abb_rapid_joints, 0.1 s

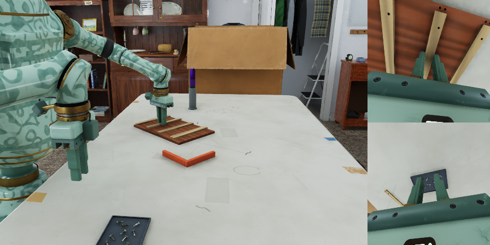R joints 52 68 -53 129 112 -116 94, 366 -302 151, -1 0 -100, 1 100 0, 24. L joints 36 73 -52 97 95 -83 94, 400 461 26, 0 0 -100, -76 65 0, 17. Torso joints 314. Base. Camera 666 -904 458, -12 95 -30, 99 12 -1
T_ROB_R: MoveAbsJ [52.1,68.0,-53.5,129.1,112.3,-116.1,94.1], vmax, fine, tool0;
T_ROB_R: g_MoveTo 23.7;
T_ROB_L: MoveAbsJ [35.9,72.8,-51.5,96.7,95.1,-83.0,94.5], vmax, fine, tool0;
T_ROB_L: g_MoveTo 16.8;
Set_torso [313.7];
Set_base [0.0,0.0,0.0];

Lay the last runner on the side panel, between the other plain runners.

T_ROB_L: MoveAbsJ [35.5,72.6,-51.6,96.4,94.7,-82.4,94.2], vmax, fine, tool0;
T_ROB_L: g_MoveTo 0.0;
